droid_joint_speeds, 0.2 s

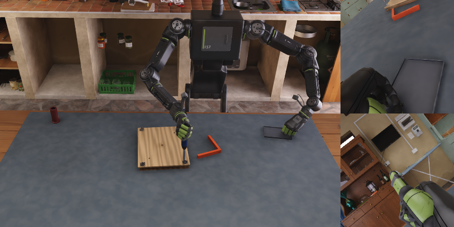R joints 46 30 -59 72 119 23 11, 706 -131 251, 65 75 -11, 75 -62 23, 0, tips 65 95 80, 22 40 64, 5 41 70, -11 39 71, -29 44 70. L joints 31 67 -62 72 128 -49 -77, 390 388 8, -15 -15 -98, -60 80 -4, 0, tips 18 -39 106, 19 -52 108, 7 -43 70, -10 -41 62, -21 -39 57. Torso joints 473. Base. Camera 1916 -252 1201, -82 0 -57, 0 100 1

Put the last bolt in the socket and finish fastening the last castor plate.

[0.00, 0.00, 0.00, 0.00, 0.00, 0.00, 0.00, 1.00, 0.000, 0.000, 0.000, 0.000, 0.000, 0.000, 0.000, 0.000, 0.000, 0.000, 0.000, 0.000, 0.000, 0.000, 0.000, 0.00, 0.01, 0.00, 0.01, -0.01, 0.00, 0.01, 1.00, 0.000, 0.000, 0.000, 0.000, 0.000, 0.000, 0.000, 0.000, 0.000, 0.000, 0.000, 0.000, 0.000, 0.000, 0.000, 0.000, 0.000, 0.000, 0.00]
